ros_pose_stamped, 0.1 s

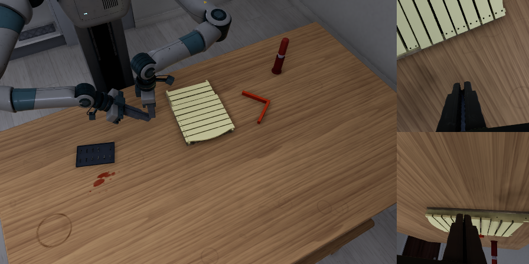R 568 -1 78, 26 74 -62, -94 33 0, 2. L 576 20 99, 0 1 -100, 94 -33 0, 7. Base. Camera 1363 -197 1133, -50 27 -82, 46 89 2
right_pose: {position: {x: 0.5684, y: -0.0012, z: 0.0778}, orientation: {x: -0.518, y: 0.735, z: 0.253, w: 0.356}}
right_gripper: {position: 0.0018}
left_pose: {position: {x: 0.5757, y: 0.0196, z: 0.0986}, orientation: {x: -0.816, y: -0.577, z: -0.001, w: 0.004}}
left_gripper: {position: 0.0066}
base: {forward: 0.0000, left: 0.0000, turn_left: 0.000}

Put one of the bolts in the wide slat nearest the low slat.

right_pose: {position: {x: 0.5687, y: -0.0013, z: 0.0778}, orientation: {x: -0.518, y: 0.736, z: 0.252, w: 0.356}}
right_gripper: {position: 0.0000}
left_pose: {position: {x: 0.5754, y: 0.0197, z: 0.0986}, orientation: {x: -0.816, y: -0.577, z: -0.002, w: 0.002}}
left_gripper: {position: 0.0044}
